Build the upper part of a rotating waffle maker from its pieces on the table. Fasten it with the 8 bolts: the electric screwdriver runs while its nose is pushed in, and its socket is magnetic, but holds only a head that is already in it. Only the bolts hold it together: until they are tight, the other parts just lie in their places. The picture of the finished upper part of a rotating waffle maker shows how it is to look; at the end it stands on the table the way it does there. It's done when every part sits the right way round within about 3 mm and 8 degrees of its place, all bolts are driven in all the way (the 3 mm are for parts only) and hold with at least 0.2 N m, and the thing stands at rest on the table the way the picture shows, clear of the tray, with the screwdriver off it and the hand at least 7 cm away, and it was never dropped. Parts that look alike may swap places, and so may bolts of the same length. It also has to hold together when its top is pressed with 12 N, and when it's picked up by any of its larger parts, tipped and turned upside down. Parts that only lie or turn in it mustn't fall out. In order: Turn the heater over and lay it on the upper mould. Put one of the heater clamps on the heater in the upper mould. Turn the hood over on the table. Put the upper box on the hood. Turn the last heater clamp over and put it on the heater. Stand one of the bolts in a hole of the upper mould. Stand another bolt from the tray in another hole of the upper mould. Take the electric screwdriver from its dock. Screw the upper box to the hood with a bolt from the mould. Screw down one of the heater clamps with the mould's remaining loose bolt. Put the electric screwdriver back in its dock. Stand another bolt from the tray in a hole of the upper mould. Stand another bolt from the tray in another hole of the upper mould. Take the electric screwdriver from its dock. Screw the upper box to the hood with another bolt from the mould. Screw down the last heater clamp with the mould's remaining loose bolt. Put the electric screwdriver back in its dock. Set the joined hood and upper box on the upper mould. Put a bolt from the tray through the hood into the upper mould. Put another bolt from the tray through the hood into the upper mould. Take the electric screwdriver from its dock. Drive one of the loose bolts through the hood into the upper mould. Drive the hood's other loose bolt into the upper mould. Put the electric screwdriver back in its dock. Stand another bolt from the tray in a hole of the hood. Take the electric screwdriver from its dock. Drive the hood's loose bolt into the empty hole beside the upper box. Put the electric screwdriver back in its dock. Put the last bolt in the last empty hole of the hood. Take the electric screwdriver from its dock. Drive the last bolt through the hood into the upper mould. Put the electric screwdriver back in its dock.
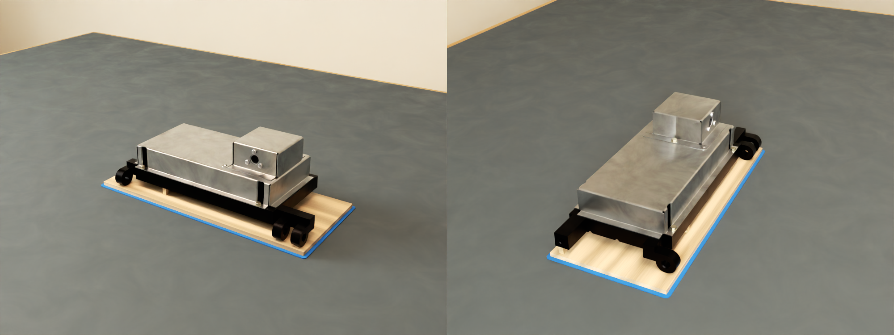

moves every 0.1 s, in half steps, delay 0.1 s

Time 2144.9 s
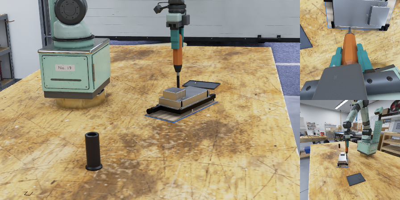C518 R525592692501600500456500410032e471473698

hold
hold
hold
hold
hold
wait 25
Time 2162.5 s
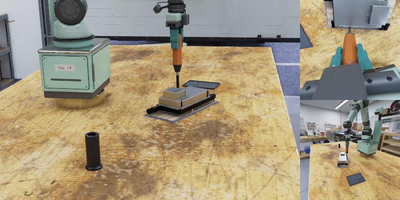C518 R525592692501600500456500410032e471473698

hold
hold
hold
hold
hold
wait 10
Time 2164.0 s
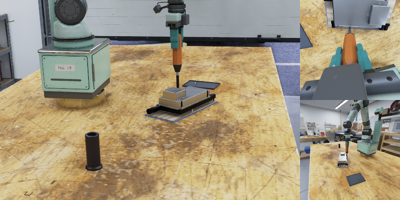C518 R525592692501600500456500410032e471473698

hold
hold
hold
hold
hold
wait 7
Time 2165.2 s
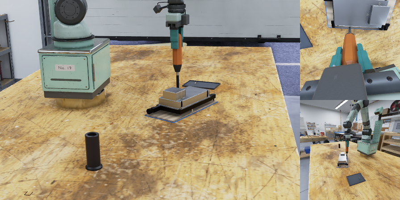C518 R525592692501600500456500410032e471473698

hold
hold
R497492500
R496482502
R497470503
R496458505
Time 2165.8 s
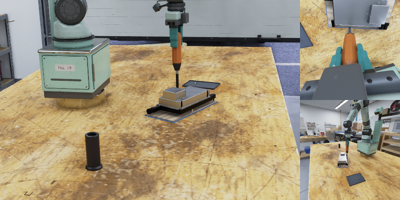C518 R524588692500600499456500410032e468472699

R495446503
R493436502502498501500
R495422496502496501500
R497410487500494500500
R498402477500492497500
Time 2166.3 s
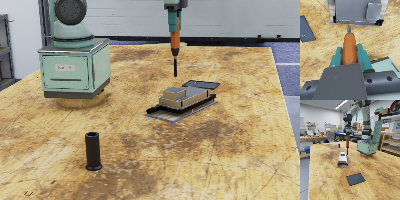C518 R523571692500600500459500409032e456466698

R497404469501492498500
R496410455500492500500
R494416438500492500500
R491436423500492500500
R490462411500492500500
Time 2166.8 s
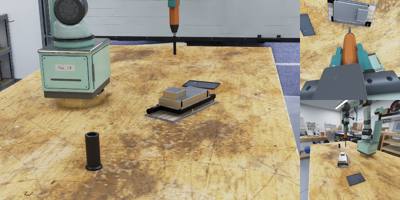C518 R521549676500600500466500406032e446464694

R488498410498490499500
R487532415498490499500
R488560426500492500500
R491576438499492502500
R491588451499492502500
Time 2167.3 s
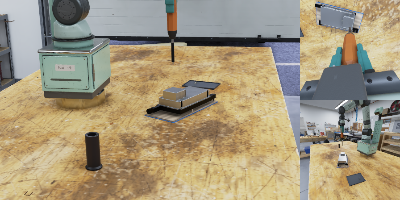C518 R518559658500600500473500404032e452465690

R493592461500490500500
R493592471500492500500
R494588479500494500500
R496574486500494500500
R498550493e535518492
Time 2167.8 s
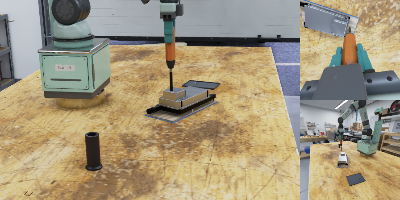C518 R517584650501600500481500402032e464471684

R500524500
R500506500
hold
hold
R500498500
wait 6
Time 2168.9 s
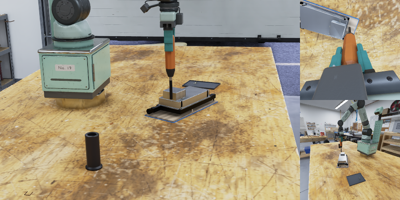C518 R516586650501600500481500402032e467472684

hold
hold
hold
hold
hold
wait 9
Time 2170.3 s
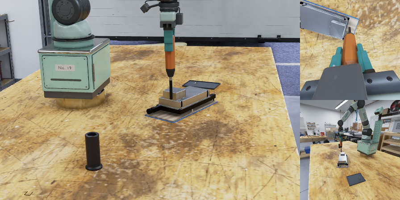C518 R516586650501600500481500402032e467472684

hold
hold
hold
hold
hold
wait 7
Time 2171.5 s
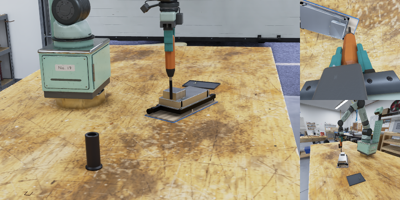C518 R516586650501600500481500402032e467472684

hold
hold
hold
hold
hold
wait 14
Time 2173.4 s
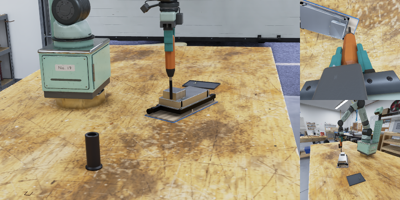C518 R516586650501600500481500402032e467472684

hold
hold
hold
hold
hold
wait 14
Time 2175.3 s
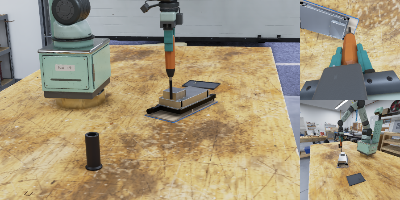C518 R516586650501600500481500402032e467472684

hold
hold
hold
hold
hold
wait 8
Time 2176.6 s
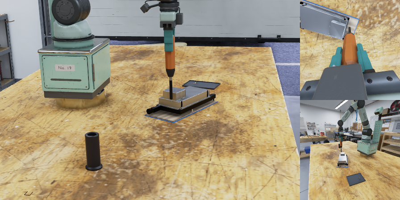C518 R516586650501600500481500402032e467472684

hold
hold
hold
hold
hold
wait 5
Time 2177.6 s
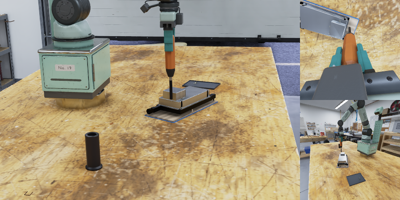C518 R516586650501600500481500402032e467472684

hold
hold
hold
hold
hold
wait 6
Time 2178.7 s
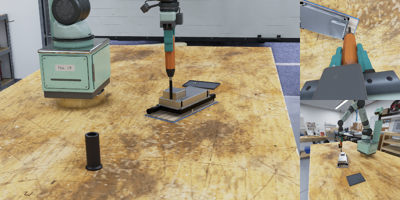C518 R516586650501600500481500402032e467472684

hold
hold
hold
hold
hold
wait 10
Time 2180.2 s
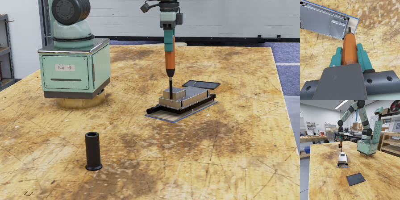C518 R516586650501600500481500402032e467472684

hold
hold
R500500500
R502502501
R505504504
R508506506
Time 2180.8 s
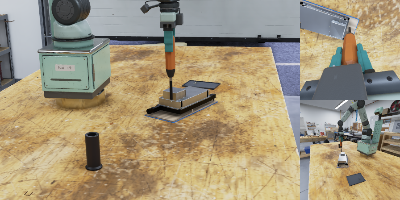C518 R517587650501600500481500402032e468472684

R508508506
R506510505
R505512504
R503514503
R502512501
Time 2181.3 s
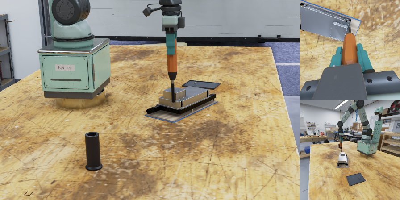C518 R518590651501600500481500402032e470474683

R500508500
R500506500
R499504502
hold
R500498500
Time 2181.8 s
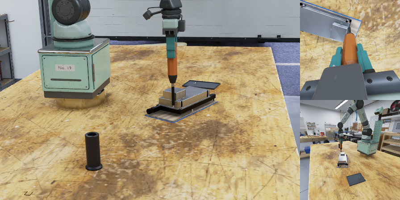C518 R518592652501600500481500402032e471474683

hold
hold
hold
hold
hold
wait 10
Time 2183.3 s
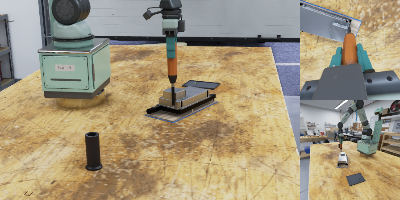C518 R518592651501600500481500402032e472474683

hold
hold
hold
hold
hold
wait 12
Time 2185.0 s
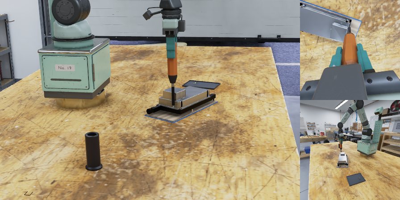C518 R518592651501600500481500402032e472474683

hold
hold
hold
hold
hold
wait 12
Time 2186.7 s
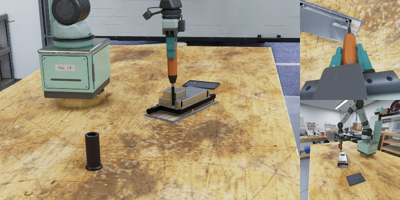C518 R518592651501600500481500402032e472474683

hold
hold
hold
hold
hold
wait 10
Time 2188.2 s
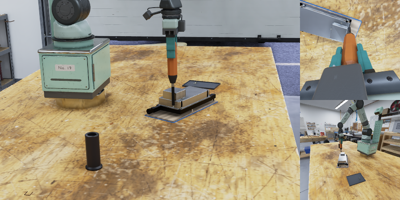C518 R518592651501600500481500402032e472474683

hold
hold
hold
hold
hold
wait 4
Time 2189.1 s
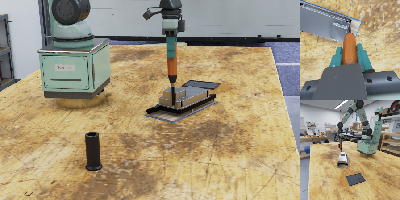C518 R518592651501600500481500402032e472474683

hold
hold
hold
hold
hold
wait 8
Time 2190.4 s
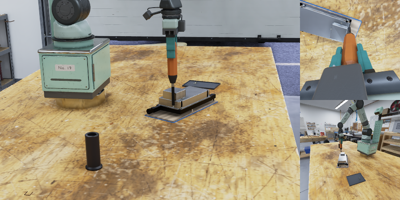C518 R518592651501600500481500402032e472474683

hold
hold
hold
hold
hold
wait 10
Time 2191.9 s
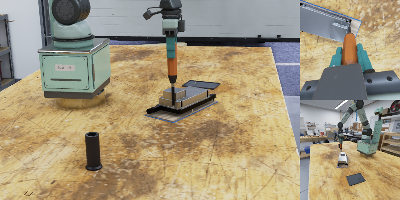C518 R518592651501600500481500402032e472474683

hold
hold
hold
hold
hold
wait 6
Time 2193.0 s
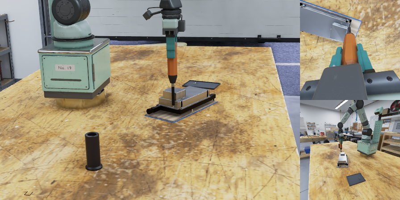C518 R518592651501600500481500402032e472474683

hold
hold
hold
hold
hold
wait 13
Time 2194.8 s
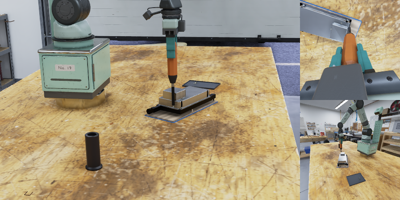C518 R518592651501600500481500402032e472474683

hold
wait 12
R502498501
hold
R502498501
hold
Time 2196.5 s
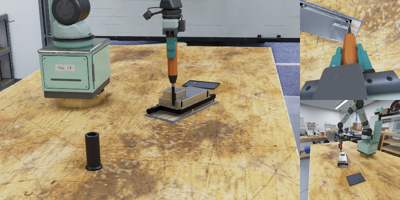C518 R519593652501600500481500402032e472474683

hold
hold
hold
hold
hold
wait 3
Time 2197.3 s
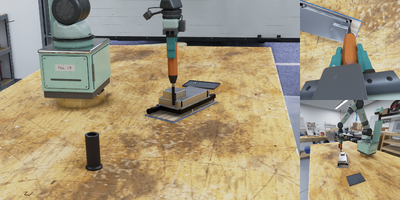C518 R519593652501600500481500402032e472475683

hold
hold
hold
hold
hold
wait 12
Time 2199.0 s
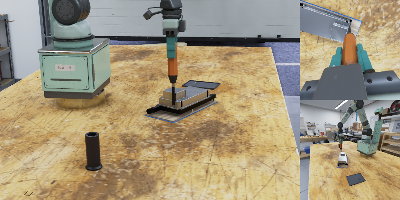C518 R519593652501600500481500402032e472475683

hold
hold
hold
hold
hold
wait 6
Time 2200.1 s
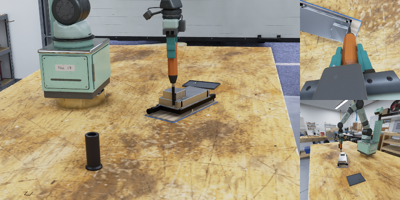C518 R519593652501600500481500402032e472475683

hold
hold
hold
hold
hold
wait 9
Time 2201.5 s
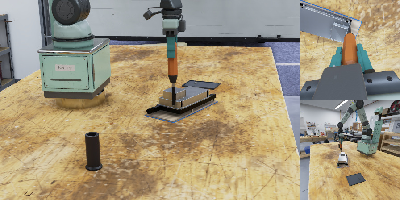C518 R519593652501600500481500402032e472475683

hold
hold
hold
hold
hold
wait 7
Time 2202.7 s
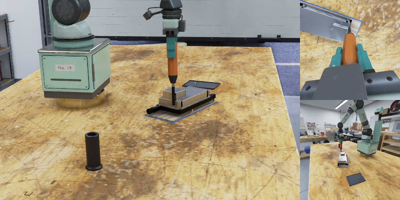C518 R519593652501600500481500402032e472475683

hold
hold
hold
hold
hold
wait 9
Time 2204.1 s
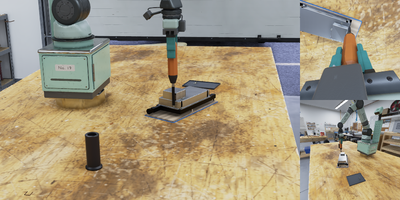C518 R519593652501600500481500402032e472475683

hold
hold
hold
hold
hold
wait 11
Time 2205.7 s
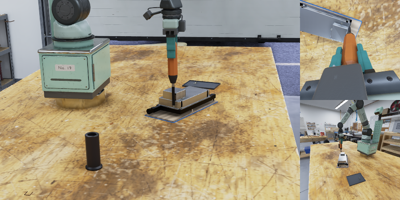C518 R519593652501600500481500402032e472475683

hold
hold
hold
hold
hold
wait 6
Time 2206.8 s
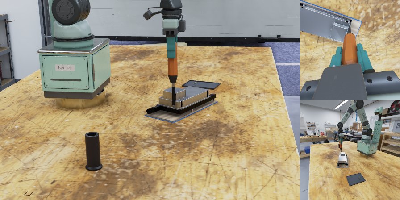C518 R519593652501600500481500402032e472475683

hold
hold
hold
hold
hold
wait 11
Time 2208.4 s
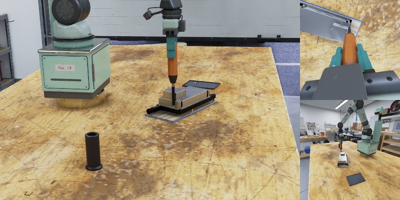C518 R519593652501600500481500402032e472475683

hold
hold
hold
hold
hold
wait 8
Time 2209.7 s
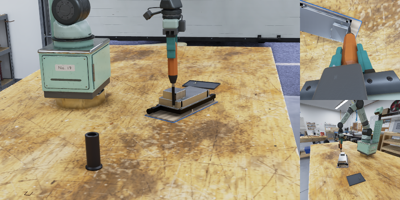C518 R519593652501600500481500402032e472475683

hold
hold
hold
hold
hold
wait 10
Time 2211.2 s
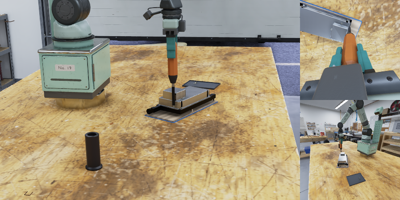C518 R519593652501600500481500402032e472475683

hold
hold
hold
hold
hold
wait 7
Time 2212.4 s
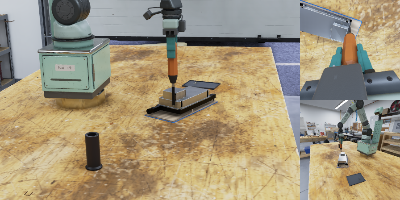C518 R519593652501600500481500402032e472475683

hold
hold
hold
hold
hold
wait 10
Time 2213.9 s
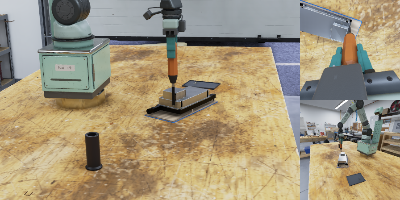C518 R519593652501600500481500402032e472475683

hold
hold
hold
hold
hold
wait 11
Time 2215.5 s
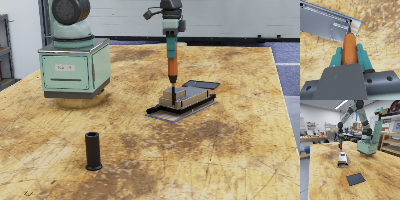C518 R519593652501600500481500402032e472475683

hold
hold
hold
hold
hold
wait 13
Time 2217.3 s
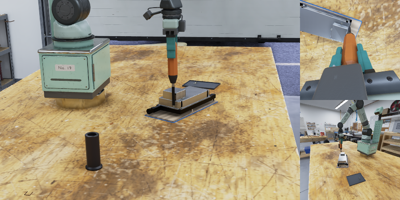C518 R519593652501600500481500402032e472475683

hold
hold
hold
hold
hold
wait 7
